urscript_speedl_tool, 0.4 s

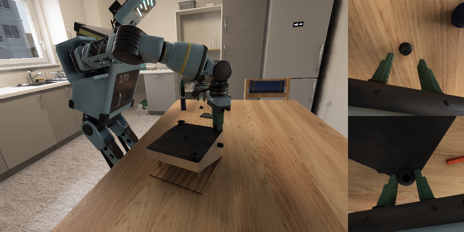R 152 275 629, 0 100 0, -16 0 99, 33. L 186 348 1310, 0 100 -1, -76 1 65, 46. Base. Camera 419, -2 34 94, 100 7 0

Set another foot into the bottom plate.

speedl(in_tool([0.000, 0.001, 0.004, 0.00, 0.00, 0.00]), a=5) # right
rq_move(189) # right
speedl(in_tool([0.000, 0.000, 0.000, 0.00, 0.00, 0.00]), a=5) # left
rq_move(148) # left
set_base([0.000, 0.000, 0.000])
